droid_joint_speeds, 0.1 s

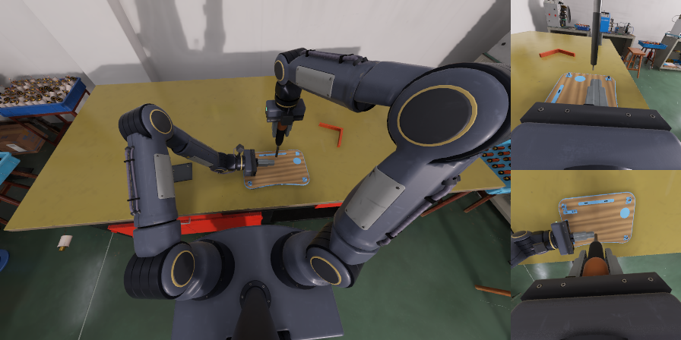R joints -35 23 -20 92 -12 73 21, 448 -131 272, 0 0 -100, 0 -100 0, 34. L joints -3 66 3 101 87 58 15, 439 -112 95, 1 -99 -16, -100 -1 0, 0. Torso joints 481. Base. Camera 40 -6 719, 51 -4 -86, -9 -100 0

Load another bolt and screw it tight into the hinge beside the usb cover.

[-0.01, 0.52, 0.10, -0.38, 0.13, -0.08, 0.14, 0.78, -0.36, -0.45, -0.49, 0.16, -0.47, -0.61, 0.60, 1.00, -0.001, 0.000, 0.000, 0.00]
